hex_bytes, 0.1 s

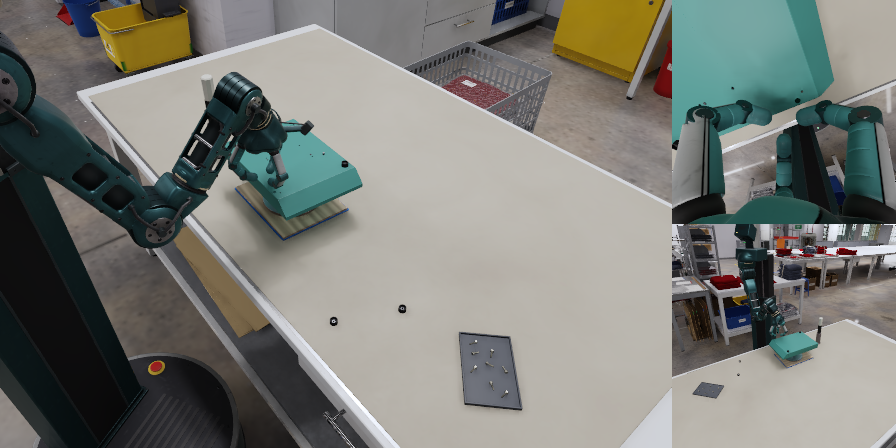R -145 661 876, -2 100 1, -34 0 -94, 31, tips 0 -24 137, 21 12 136, -20 12 137. Base. Camera 813, 0 67 74, 100 -1 0

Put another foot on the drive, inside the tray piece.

8D28AF8048028088BACAA800800800800800800800800800800800800
